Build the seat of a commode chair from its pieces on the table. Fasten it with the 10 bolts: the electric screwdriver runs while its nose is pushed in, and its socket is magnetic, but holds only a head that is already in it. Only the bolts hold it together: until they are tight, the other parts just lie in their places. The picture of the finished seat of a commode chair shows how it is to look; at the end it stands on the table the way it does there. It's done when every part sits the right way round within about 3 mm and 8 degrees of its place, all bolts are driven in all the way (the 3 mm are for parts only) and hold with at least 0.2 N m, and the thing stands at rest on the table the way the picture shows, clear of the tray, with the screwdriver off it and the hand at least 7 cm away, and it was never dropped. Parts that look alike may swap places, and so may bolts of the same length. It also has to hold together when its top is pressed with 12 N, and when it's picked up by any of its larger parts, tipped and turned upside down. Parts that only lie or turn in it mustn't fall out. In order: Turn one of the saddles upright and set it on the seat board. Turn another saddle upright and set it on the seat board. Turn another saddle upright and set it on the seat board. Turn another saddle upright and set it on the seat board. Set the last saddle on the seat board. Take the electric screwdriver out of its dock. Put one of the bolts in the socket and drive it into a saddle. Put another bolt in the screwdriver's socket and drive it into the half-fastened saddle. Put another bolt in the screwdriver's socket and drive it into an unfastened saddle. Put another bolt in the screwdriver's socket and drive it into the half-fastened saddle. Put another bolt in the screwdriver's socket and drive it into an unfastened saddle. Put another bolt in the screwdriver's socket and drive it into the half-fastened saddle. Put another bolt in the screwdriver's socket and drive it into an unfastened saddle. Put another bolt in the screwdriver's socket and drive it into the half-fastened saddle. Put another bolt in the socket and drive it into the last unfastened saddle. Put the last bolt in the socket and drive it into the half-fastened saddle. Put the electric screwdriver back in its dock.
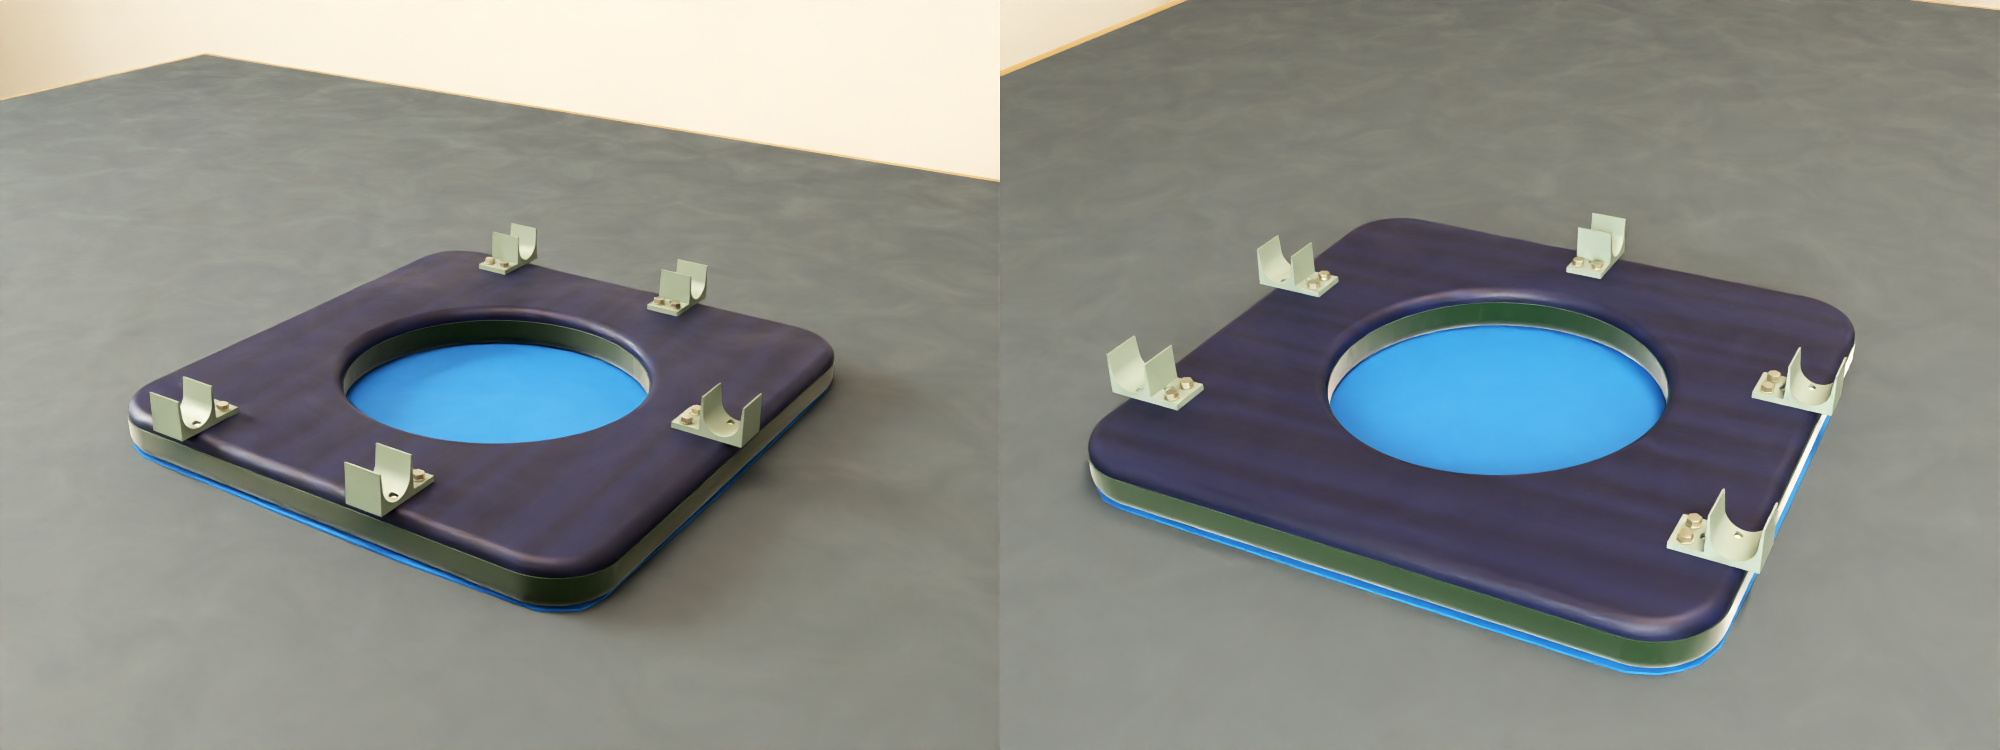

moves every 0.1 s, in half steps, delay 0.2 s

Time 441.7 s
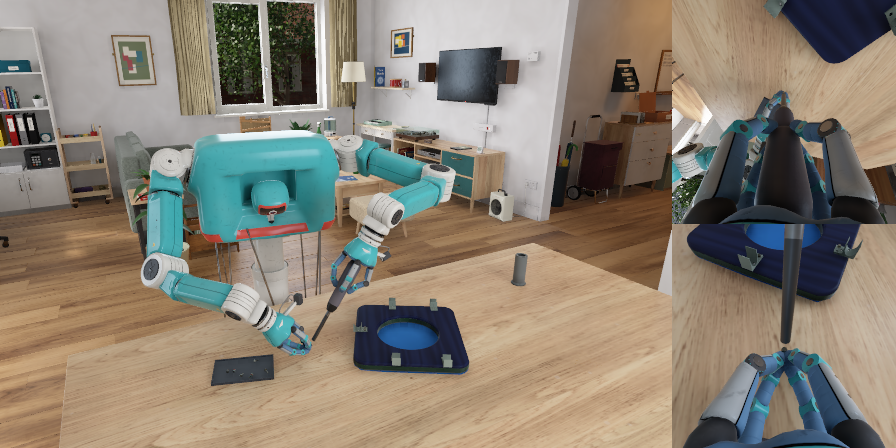C518 R478665500566572522476548415000t500496623i505500623m500506624r494500624e383625531 L502627507451586486587547483022t500517622i518500622m500482622r483500622e570577573

L497504500490516497500i459497462m498543458r543497458
L500500500480534497500i459497462m498543458r543497458
L502498503476542495500t499470477i459497462m498543458r543497458
L501498504474544495500i459497462m498543458r543497458
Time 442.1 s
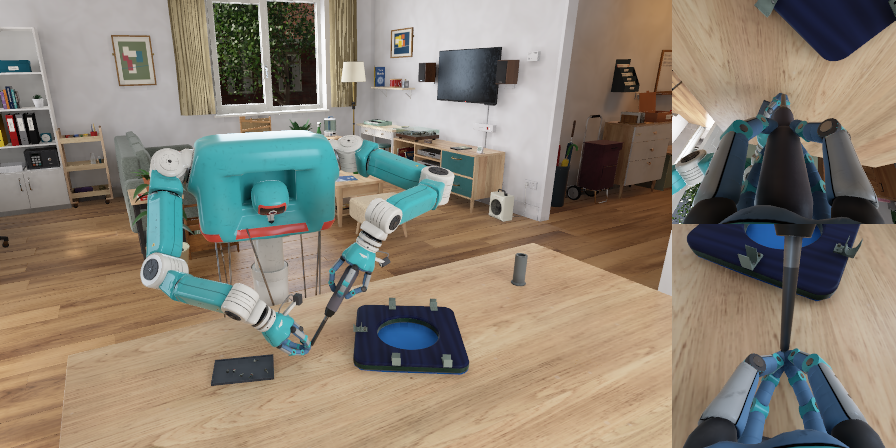C518 R477665500566572521476548415000t500496623i505500623m500506624r494500624e383625531 L501629506450586486584544469022t500517622i518500622m500482622r483500622e569580573

L500498503474544495500i459497462m498543458r543497458
L500498500475544493500i459497462m498543458r543497458
L503498500475544493500i459497462m498543458r543497458
L504500502476544495500t499470477i459497462m498543458r543497458
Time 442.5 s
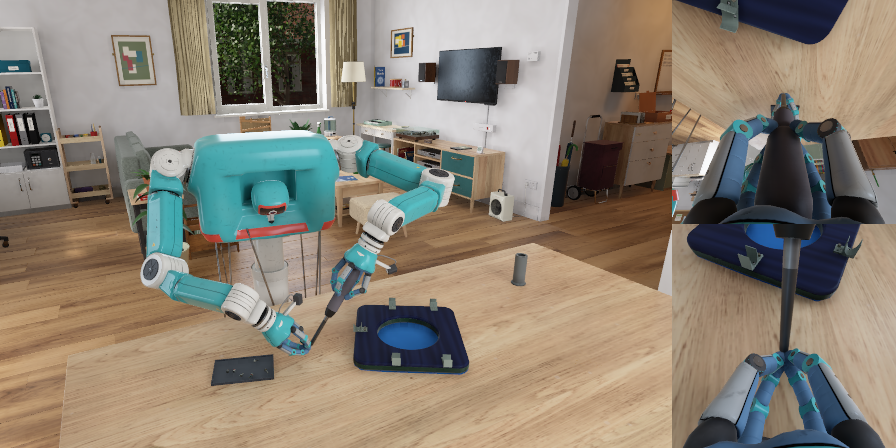C518 R478665500566572521476548415000t500496623i505500623m500506624r494500624e383625531 L501630506449585486572533439022t500517622i518500622m500482622r483500622e570581574

L501498502476542495500t499470477i459497462m498543458r543497458
L498498501474544495500t499470477i459497462m498543458r543497458
L500498500474544495500i459497462m498543458r543497458
L502498499475544493500i459497462m498543458r543497458
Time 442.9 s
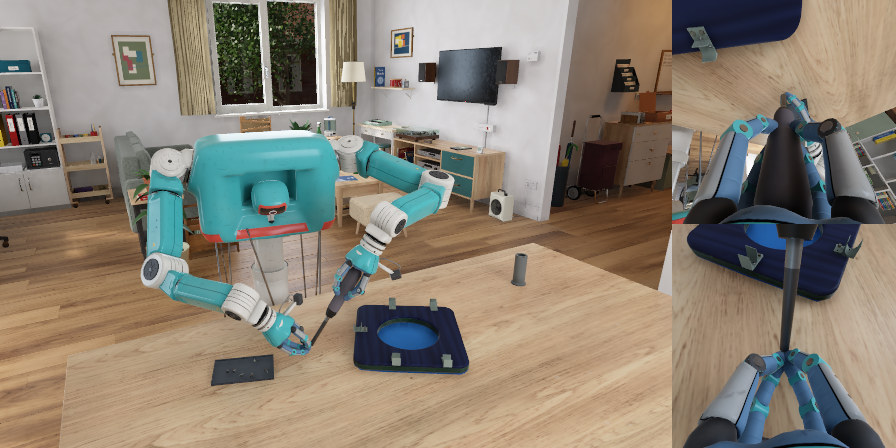C518 R478665500566572522476548415000t500496623i505500623m500506624r494500624e383625531 L502630506447584487548517414022t500517622i518500622m500482622r483500622e569582574

L500498500475544493500i459497462m498543458r543497458
L498498501475544493500i459497462m498543458r543497458
L500498500476542495500i459497462m498543458r543497458
L500498497476542495500t499470477i459497462m498543458r543497458
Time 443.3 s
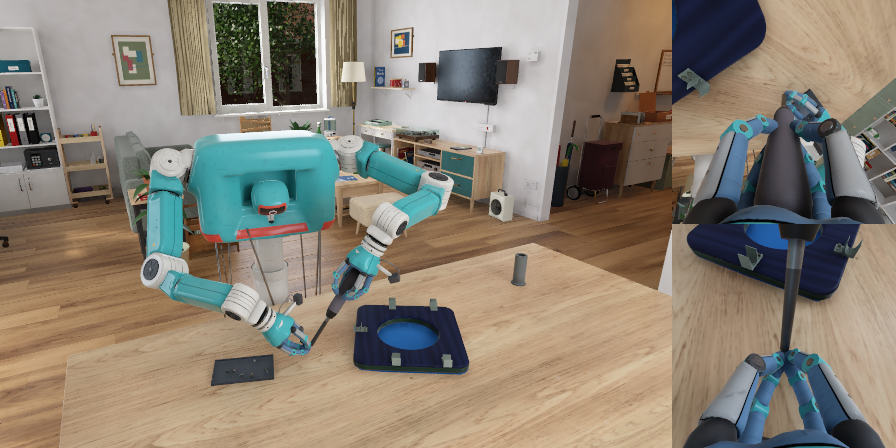C518 R478665500566572522476548415000t500496623i505500623m500506624r494500624e383625531 L502630506446584489517497401022t500517622i518500622m500482622r483500622e569583574

L499496498475544493500i459497462m498543458r543497458
L497496500476542495500t499470477i459497462m498543458r543497458
L498496501485528496500i459497462m498543458r543497458
Li459497462m498543458r543497458
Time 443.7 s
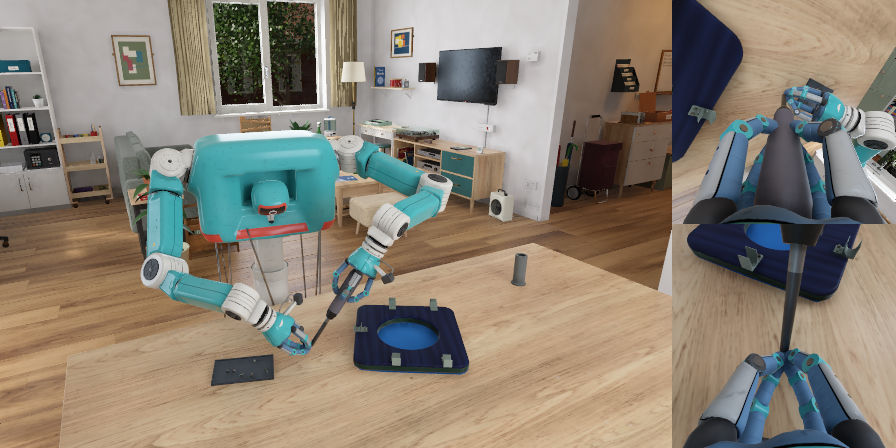C518 R478664500566572522476548415000t500496623i505500623m500506624r494500624e383625531 L502631505446584491484479404022t500517622i518500622m500482622r483500622e568584573

Li459497462m498543458r543497458
Li459497462m498543458r543497458
Li459497462m498543458r543497458
Li459497462m498543458r543497458
Rt500519487i473500479m500472478r529500478 Li459497462m498543458r543497458
